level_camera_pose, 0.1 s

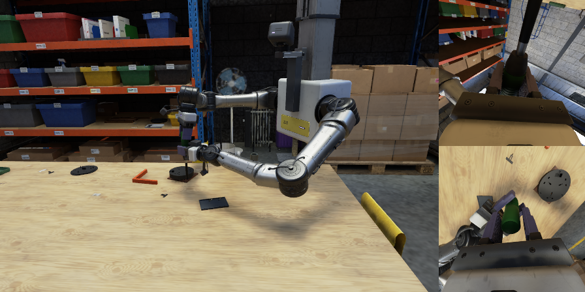R -155 317 1144, -16 99 -6, -39 0 92, 38. L -167 379 1149, -80 1 59, -59 1 -80, 30. Base. Camera 583, -1 31 95, 100 3 0
R461579536484599494461500592038 L458595537420501559441501420030 B500500500

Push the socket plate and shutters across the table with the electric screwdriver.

R461578536484599494461500592038 L458595537420501559441500420001
